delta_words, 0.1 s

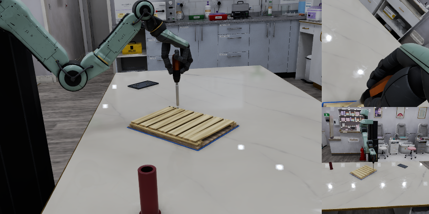R 47 260 1239, 0 100 -1, 96 0 28, 19, tips 19 36 148, 31 72 149, 8 76 149, -14 51 67. Base. Camera 445, -2 32 95, 100 5 0

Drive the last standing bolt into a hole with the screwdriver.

R near 1 close 15t503539484i498485494m499478490 B500500500
